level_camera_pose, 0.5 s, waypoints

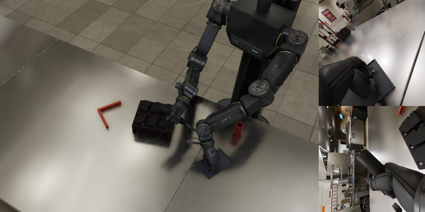R 54 1097 842, 0 -31 -95, -75 63 -20, 0, tips 30 55 85, 17 30 59, 4 29 59, -7 25 56, -18 25 53. L 220 1326 746, -7 100 -5, -54 0 84, 1, tips 15 -30 90, 15 -49 91, 6 -37 62, -8 -34 55, -18 -33 50. Base. Camera 1326, 0 76 65, 100 0 0
R513774461500469405425563480000t500500500i500500500m500500500r500500500l500500500 L555831437493600495446500584001t500500500i500500500m500500500r500500500l500500500 B500500500

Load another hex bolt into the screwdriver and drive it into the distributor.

R513774460500470405425563480000t499503498i501507488m500509490r499512488l499509484 L555832437493600496446500584000t500495500i501507500
